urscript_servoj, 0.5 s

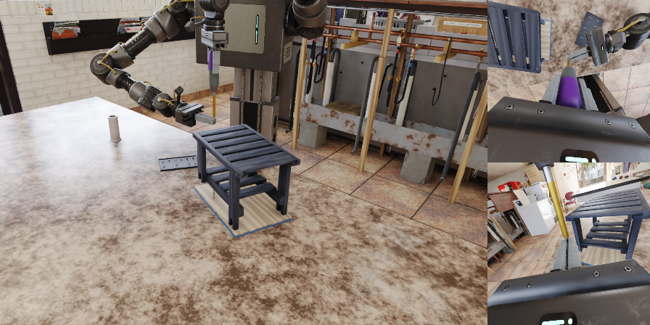R joints 47 43 -101 119 13 3 -137, 367 1 184, 17 98 -9, 99 -17 -1, 2. L joints 125 3 -100 120 -64 26 -15, 370 11 367, 0 -1 -100, -71 -71 1, 33. Torso joints 782. Base. Camera 1478 518 624, -85 -30 -44, -35 94 3
servoj([0.8226, 0.7444, -1.7671, 2.0831, 0.2194, 0.0561, -2.3944]) # right
rq_move(251) # right
servoj([2.1846, 0.0502, -1.7425, 2.1007, -1.1201, 0.4487, -0.2542]) # left
rq_move(180) # left
set_torso([0.782])
set_base([0.000, 0.000, 0.0000])

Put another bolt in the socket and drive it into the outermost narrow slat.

servoj([0.8223, 0.7438, -1.7666, 2.0841, 0.2221, 0.0577, -2.3955]) # right
rq_move(255) # right
servoj([2.1699, 0.0477, -1.7517, 2.1079, -1.1185, 0.4292, -0.2511]) # left
rq_move(255) # left
set_base([0.000, 0.000, -0.0001])
